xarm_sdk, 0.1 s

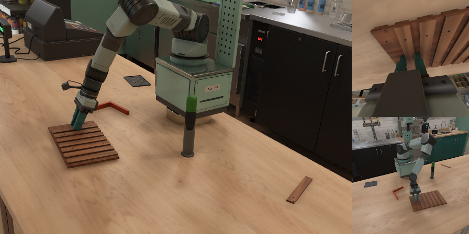R 469 -88 30, 38 -5 -92, 15 99 0, 26. Camera 1018 1282 736, -54 -73 -41, -82 57 6
arm.set_servo_cartesian([468.6, -88.3, 30.4, 179.8, 22.6, 171.3])
arm.set_gripper_position(236)

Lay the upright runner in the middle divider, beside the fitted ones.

arm.set_servo_cartesian([468.6, -88.3, 33.4, 179.8, 22.6, 171.3])
